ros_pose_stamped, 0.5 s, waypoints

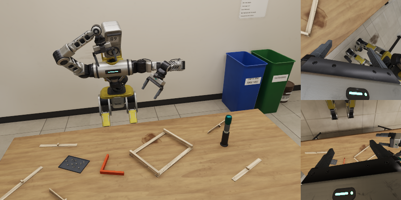R 278 -24 448, 0 17 -98, -15 97 17, 110. L 365 234 236, 12 -58 -81, -77 -56 29, 110. Base. Camera 1668 65 931, -86 12 -50, 15 99 -4
right_pose: {position: {x: 0.2780, y: -0.0241, z: 0.4484}, orientation: {x: -0.074, y: 0.993, z: 0.087, w: 0.005}}
right_gripper: {position: 0.1100}
left_pose: {position: {x: 0.3648, y: 0.2343, z: 0.2356}, orientation: {x: 0.866, y: -0.394, z: 0.181, w: 0.251}}
left_gripper: {position: 0.1100}
base: {forward: 0.0000, left: 0.0000, turn_left: 0.000}

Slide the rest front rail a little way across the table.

right_pose: {position: {x: 0.2788, y: -0.0161, z: 0.4433}, orientation: {x: 0.000, y: 1.000, z: 0.000, w: -0.001}}
left_pose: {position: {x: 0.3686, y: 0.2902, z: 0.1971}, orientation: {x: 0.899, y: -0.426, z: 0.058, w: 0.081}}
